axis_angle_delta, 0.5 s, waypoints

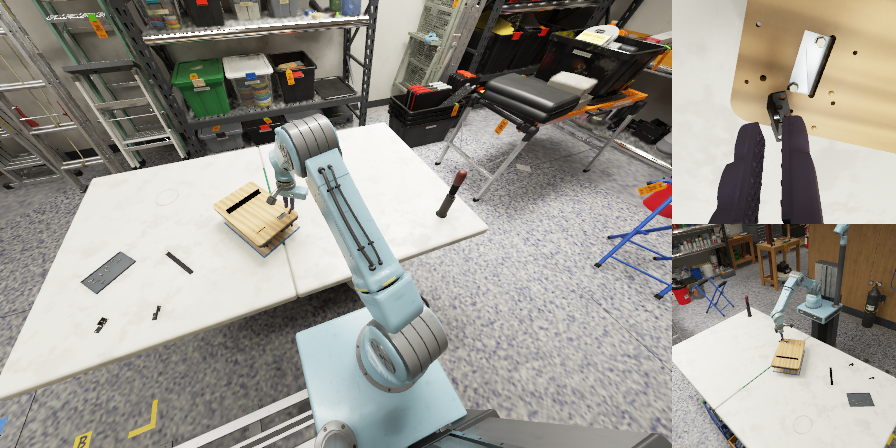R 635 132 140, -8 12 -99, 52 85 6, 12. Base. Camera 11 159 772, 59 -21 -78, -34 -94 0

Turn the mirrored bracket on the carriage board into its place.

position: 0.2 -0.2 -2.6; rotation: 0.89 -0.33 -0.31 1.6
